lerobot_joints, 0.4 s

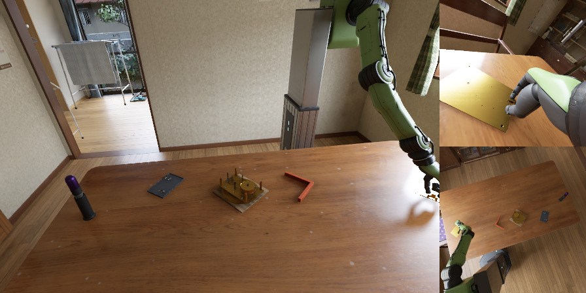R joints -30 48 52 -4 87, 185 -647 787, 9 -1 -100, 58 -81 6, 9, tips 15 30 125, 15 63 125, 7 44 74, -10 40 66. Torso joints 861. Base. Camera -657 -1259 1440, 4 86 -51, 100 -8 -6
{"j1.pos": -29.8, "j2.pos": 48.0, "j3.pos": 52.2, "j4.pos": -4.5, "j5.pos": 86.7, "grip.pos": 9, "thumb_x.pos": 14.9, "thumb_y.pos": 30.1, "thumb_z.pos": 124.6, "index_x.pos": 15.4, "index_y.pos": 63.4, "index_z.pos": 125.5, "middle_x.pos": 6.5, "middle_y.pos": 44.1, "middle_z.pos": 73.6, "ring_x.pos": -10.0, "ring_y.pos": 40.3, "ring_z.pos": 65.8, "t1.pos": 860.5, "forward.pos": 0.0, "left.pos": 0.0, "turn_left.pos": 0.0}

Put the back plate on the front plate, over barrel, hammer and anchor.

{"j1.pos": -29.0, "j2.pos": 47.5, "j3.pos": 51.0, "j4.pos": -3.8, "j5.pos": 86.0, "grip.pos": 9, "thumb_x.pos": 14.8, "thumb_y.pos": 29.8, "thumb_z.pos": 124.5, "index_x.pos": 15.4, "index_y.pos": 63.3, "index_z.pos": 126.0, "middle_x.pos": 6.5, "middle_y.pos": 44.4, "middle_z.pos": 73.0, "ring_x.pos": -10.0, "ring_y.pos": 40.2, "ring_z.pos": 65.6, "t1.pos": 860.5, "forward.pos": 0.0, "left.pos": 0.0, "turn_left.pos": 0.0}
